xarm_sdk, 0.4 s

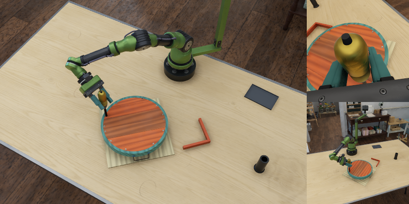R 245 -431 196, 75 43 -50, 50 -87 0, 40. Camera 1132 -463 1468, -54 15 -83, 28 96 -1
arm.set_servo_cartesian([245.2, -431.3, 196.4, -179.6, -60.0, 29.6])
arm.set_gripper_position(359)

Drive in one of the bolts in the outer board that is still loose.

arm.set_servo_cartesian([245.2, -431.2, 192.1, -180.3, -59.9, 30.2])
arm.set_gripper_position(0)
